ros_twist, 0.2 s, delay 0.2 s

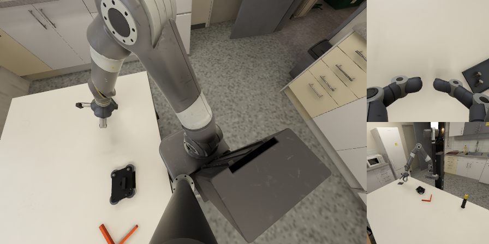R 467 390 105, 13 49 -86, 96 -28 -1, 18, tips 0 -22 158, 30 125 157, 0 19 161, -30 125 157. Base. Head -30 68. Camera -11 128 757, 32 -19 -93, -50 -87 0

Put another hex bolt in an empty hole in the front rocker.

twist: {linear: {x: 0.169, y: -0.045, z: -0.023}, angular: {x: -0.40, y: 0.27, z: -0.84}}
gripper: {position: 0.018}
thumb: {thumb_x: 0.000, thumb_y: 0.000, thumb_z: 0.000}
index: {index_x: 0.000, index_y: 0.000, index_z: 0.000}
middle: {middle_x: 0.000, middle_y: 0.000, middle_z: 0.000}
ring: {ring_x: 0.000, ring_y: 0.000, ring_z: 0.000}
cmd_vel: {linear: {x: 0.000, y: 0.000}, angular: {z: 0.00}}
head: {pan: 0.00, tilt: 0.00}
